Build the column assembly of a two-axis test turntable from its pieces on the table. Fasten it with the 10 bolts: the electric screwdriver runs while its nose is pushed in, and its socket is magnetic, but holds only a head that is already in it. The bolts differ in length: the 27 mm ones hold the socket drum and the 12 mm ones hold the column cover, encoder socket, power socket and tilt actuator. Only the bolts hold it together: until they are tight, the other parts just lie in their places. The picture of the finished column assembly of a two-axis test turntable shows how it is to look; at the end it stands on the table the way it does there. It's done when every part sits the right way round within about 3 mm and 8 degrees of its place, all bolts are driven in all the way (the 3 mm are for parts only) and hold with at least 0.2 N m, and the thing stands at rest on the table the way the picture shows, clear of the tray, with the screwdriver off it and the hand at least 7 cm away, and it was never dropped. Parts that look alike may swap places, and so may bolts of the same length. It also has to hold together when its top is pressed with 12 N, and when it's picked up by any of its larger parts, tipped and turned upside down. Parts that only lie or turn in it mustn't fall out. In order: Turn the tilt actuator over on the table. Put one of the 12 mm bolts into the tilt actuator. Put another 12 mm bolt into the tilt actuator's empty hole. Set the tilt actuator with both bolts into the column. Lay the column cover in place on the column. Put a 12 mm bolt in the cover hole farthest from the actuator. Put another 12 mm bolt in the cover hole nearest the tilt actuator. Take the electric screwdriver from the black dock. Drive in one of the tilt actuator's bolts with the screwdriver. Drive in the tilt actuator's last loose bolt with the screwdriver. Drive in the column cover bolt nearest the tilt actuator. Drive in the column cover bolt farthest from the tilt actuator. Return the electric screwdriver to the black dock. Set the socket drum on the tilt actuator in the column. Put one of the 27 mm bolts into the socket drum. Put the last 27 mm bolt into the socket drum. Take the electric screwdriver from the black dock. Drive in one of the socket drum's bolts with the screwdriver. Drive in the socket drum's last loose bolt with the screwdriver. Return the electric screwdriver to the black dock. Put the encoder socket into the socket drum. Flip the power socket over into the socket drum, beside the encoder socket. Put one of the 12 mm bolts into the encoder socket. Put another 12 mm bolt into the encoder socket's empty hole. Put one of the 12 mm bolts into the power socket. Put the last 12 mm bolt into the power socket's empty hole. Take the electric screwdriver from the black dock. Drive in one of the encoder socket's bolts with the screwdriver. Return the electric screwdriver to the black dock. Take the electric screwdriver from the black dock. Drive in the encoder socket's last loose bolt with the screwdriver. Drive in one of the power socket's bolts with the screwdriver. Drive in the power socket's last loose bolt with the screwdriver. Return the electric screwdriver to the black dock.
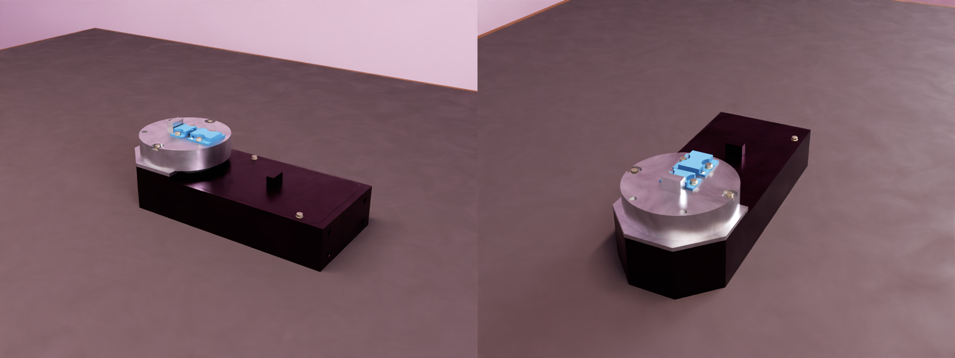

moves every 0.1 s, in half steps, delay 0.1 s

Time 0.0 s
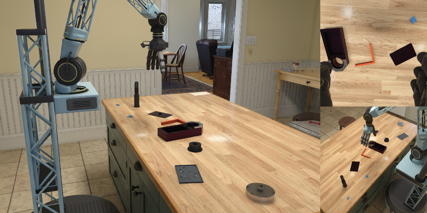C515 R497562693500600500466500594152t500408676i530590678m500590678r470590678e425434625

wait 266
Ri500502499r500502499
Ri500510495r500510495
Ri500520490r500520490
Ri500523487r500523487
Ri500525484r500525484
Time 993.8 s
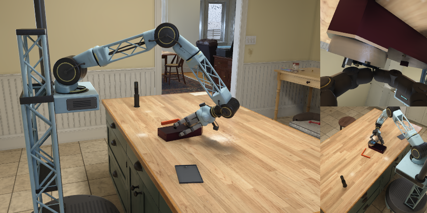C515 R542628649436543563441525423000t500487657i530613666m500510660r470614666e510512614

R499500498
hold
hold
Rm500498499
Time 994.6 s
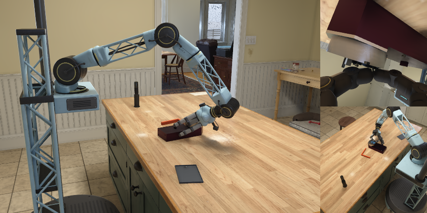C515 R542628649436543563441525423000t500487657i530613666m500509660r470614666e510512614

R501494502i500501500r500500499
R501490502i500502499r500501499
R500486500i500502499
R499486498i500502499r500502498
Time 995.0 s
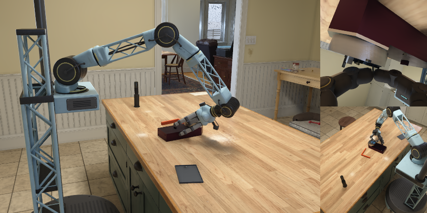C515 R542627649436543563441525423000t500487658i530614665m500509660r470614666e509511614

R499488498r500502499
R500492500i500501499
Ri500502498
hold
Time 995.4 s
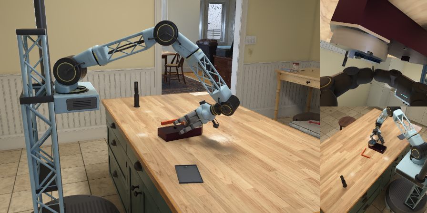C515 R542625649436543563441525423000t500487658i530616664m500509660r470617663e509510614

Ri500501499r500501499
Rr500502498
Rm500499500
Rr500500499
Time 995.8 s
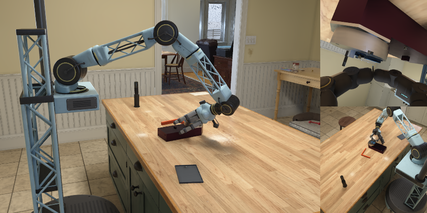C515 R542625649436543563441525423000t500487658i530618663m500509660r470617663e509510614

hold
Rm500498499
hold
hold
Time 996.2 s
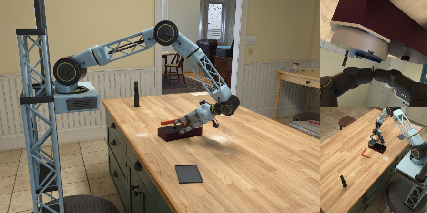C515 R542625649436543563441525423000t500488658i530617663m500509660r470617662e509510614

hold
hold
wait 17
R499498498
R501494497
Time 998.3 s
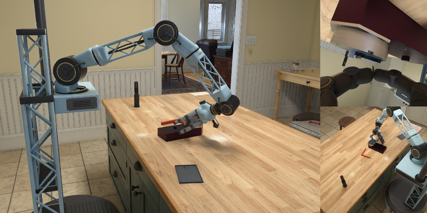C515 R542625649436543563441525423000t500488658i530617663m500509660r470617662e509510614

R499490491499496498500
R499490479497492495500
R498492466496486490500
R499494449496478486500
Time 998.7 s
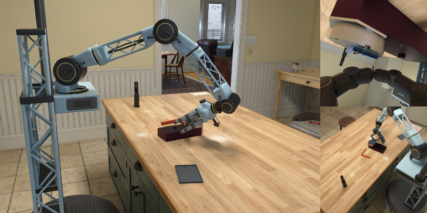C515 R542623646434545560445526421000t500488658i530617663m500509660r470617662e508508614

R497500434495472484500
R494508422493468481500
R492514415492466479500
R494514414491464477500
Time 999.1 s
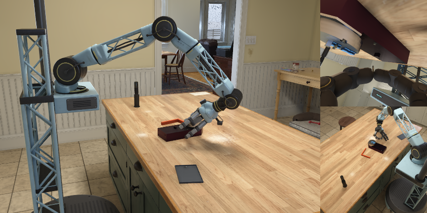C515 R541624631430556545465528411000t500488658i530617663m500509660r470617662e507505613

R493514417492464476500
R491514414494464475500
R489514410494464475500
R490514408494464475500
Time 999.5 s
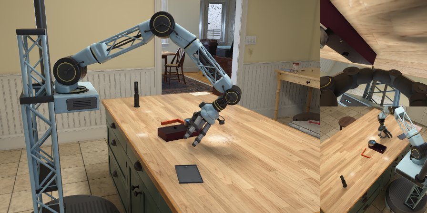C515 R539627612432569525494528404000t500488658i530617663m500509660r470617662e505501613

R489514410496464474500
R487514407496464474500
R486512405496464474500
R486512405498466473500e470454471
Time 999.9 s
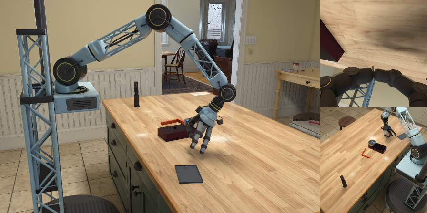C515 R537631592441581507523525406000t500488658i530617663m500509660r470617662e501493611

R489514406499466472500
R490516408502468473500
R491516409502468473500
R489514406504468472500
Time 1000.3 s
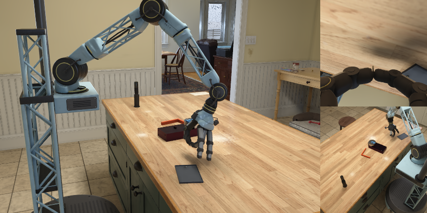C515 R536634572457590497549520415000t500488658i530617663m500509660r470617662e495485603

R488514404505468474500
R490514408506470475500
R490516412508470474500
R489514410508472474500
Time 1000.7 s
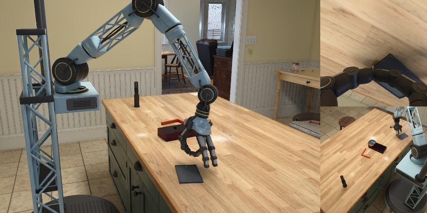C515 R534638553476597493570513429000t500488658i530617663m500509660r470617662e489479591

R488514409509474476500
R490518412510476478500
R491520421509478480500
R494520440507482484500
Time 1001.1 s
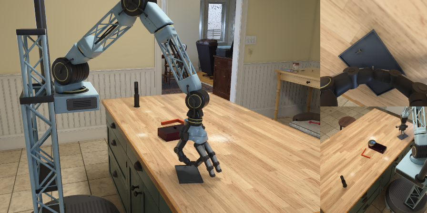C515 R532641534493600496583504445000t500488658i530617663m500509660r470617662e480478572

R496520460505488490500
R499516479503494493500
R499512491
hold
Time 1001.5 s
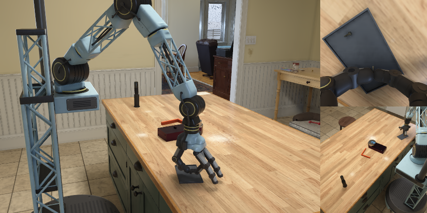C515 R532645527499600499588501452000t500488658i530617663m500509660r470617662e475480560

hold
hold
R498500501
hold
hold
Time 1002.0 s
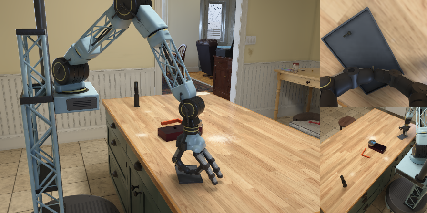C515 R532645527499600499588500452000t500488658i530617663m500509660r470617662e475481559

R500504500
R500508500
R500508500
R500506500
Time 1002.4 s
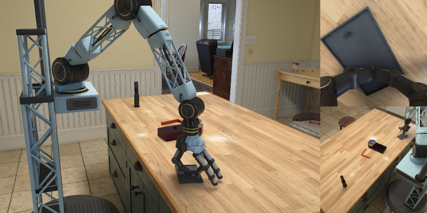C515 R532647526499600499588500452000t500488658i530617663m500509660r470617662e475481559

R500504500
hold
hold
hold
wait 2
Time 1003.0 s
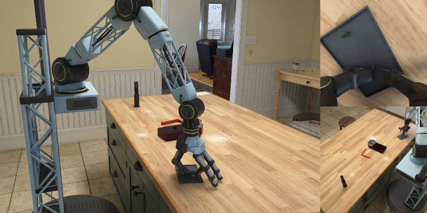C515 R532647526499600499588500452000t500488658i530617663m500509660r470617662e476482559

hold
R500500500
R500502500
hold
R500502500
R500502500
hold
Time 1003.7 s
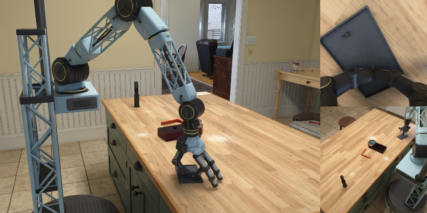C515 R532648526499600499588500452000t500488658i530617663m500509660r470617662e476482558

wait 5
Rm500499500
Rt500499500m500501500
hold
hold
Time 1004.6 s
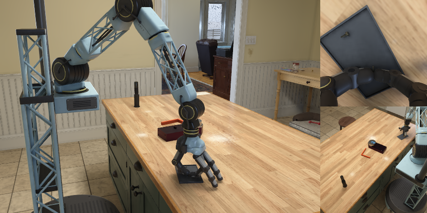C515 R532648526499600499588500452000t500488658i530617663m500509661r470617662e476483558

Rt500496500i500503498m500504500r500503498
Rt500497500i500505496m500504500r500505497
Ri500505496r500505496
Ri500504496r500504497
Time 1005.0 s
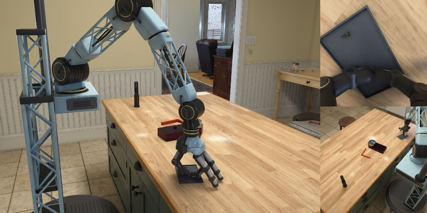C515 R532648526499600499588500452004t500485658i530620661m500512660r470620660e476483558

R498498501
R500494500i500502498
R500488500t500496500m500504499
R500482500t500493500m500507499
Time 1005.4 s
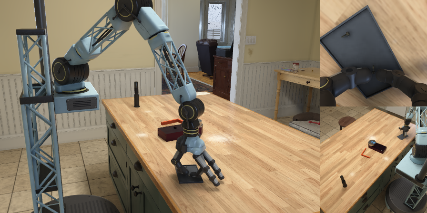C515 R532648526499600499588500452006t500484658i530624658m500514660r470624657e476482559

R498482501t500492500m500507500
R498484501502500499500
R501488502t500497500
R502490499
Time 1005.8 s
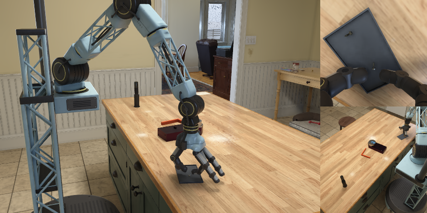C515 R532644527500600500588500452020t500477658i530625657m500520660r470624657e474480559

R503492501
R500496500
hold
hold
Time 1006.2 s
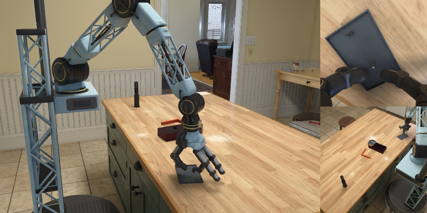C515 R532643527500600500588500452021t500476657i530625657m500521660r470624657e473479559

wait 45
Rt500502500m500499500
R500506500500494500500t500505500m500496500
R500512500500486500500t500506500m500495500
R500512500500488500500m500495500
R500506500t500503500m500495500
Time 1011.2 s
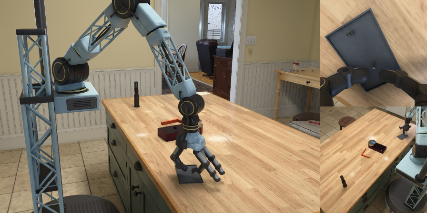C515 R532644527500600500590500456015t500480657i530625657m500518660r470624657e474480558

Rt500503500
Rt500503500
Rt500501499i500499501m500497498r500499501
Rt500504498i500494505m500491496r500496504
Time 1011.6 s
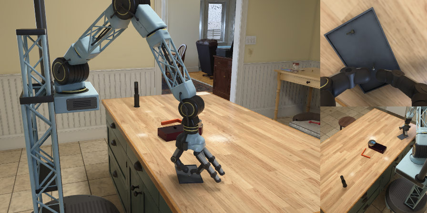C515 R532645526500600500591500458007t500483658i530625657m500514660r470624657e474480558

Rt500506497i500493506m500488494r500493506
Ri500492506m500491496r500492507
Rt500499501i500504496m500506503r500503497
Rt500498502
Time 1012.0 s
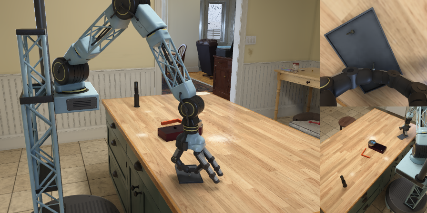C515 R532645526500600500591500458000t500487656i530617663m500506657r470618663e474480558

Ri500507495r500507494
hold
Ri500501500
hold
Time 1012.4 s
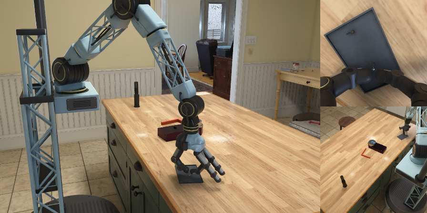C515 R532645526500600500591500458004t500485658i530625657m500513660r470625657e474480558

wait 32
R500502500
R498506501500498500500
R498510501
R500514500500498500500
R500514500
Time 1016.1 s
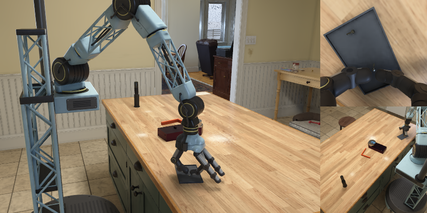C515 R531646527500600500591500459005t500485658i530625657m500513660r470625657e474481557

R500510500500498500500
R500504500
R500502500
hold
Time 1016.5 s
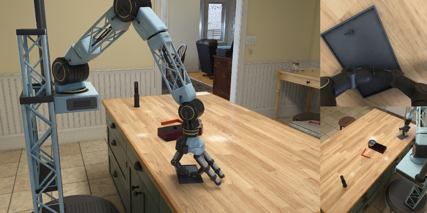C515 R532648526500600500592500460005t500485658i530625657m500513660r470625657e475483557

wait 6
Rt500502500m500499500
Rt500505500m500495500
hold
Rt500505500m500495500
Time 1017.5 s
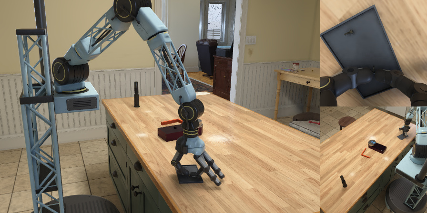C515 R532648526500600500592500460000t500487658i530625657m500511660r470625657e475483557

Rt500500499m500499499r500499501
Rt500500498i500497502m500498498r500497503
Ri500496504r500495504
Rt500502499i500494505m500497499r500495504
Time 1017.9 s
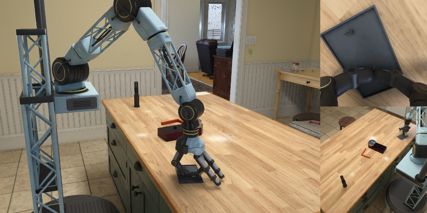C515 R532648526500600500592500460000t500487658i530623659m500510660r470623658e475483557

Ri500493506
R500496500i500495504r500495504
R500494500i500496503r500494504
R500492500i500499501
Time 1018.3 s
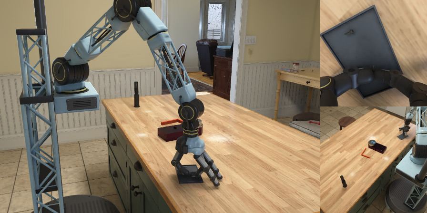C515 R532648526500600500592500460000t500487658i530616664m500510660r470618663e475483557

R500490500i500498501r500497502
R500490500i500499500m500497498r500499501
R500490500i500501499
Ri500499500
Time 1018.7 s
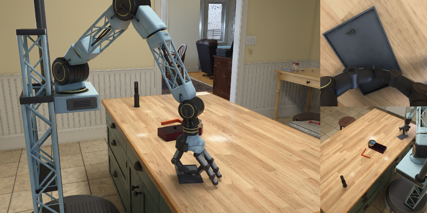C515 R532646526500600500592500460000t500487658i530614666m500510660r470613666e474481557

hold
hold
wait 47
R499496503498500501500
R500490507498502501500
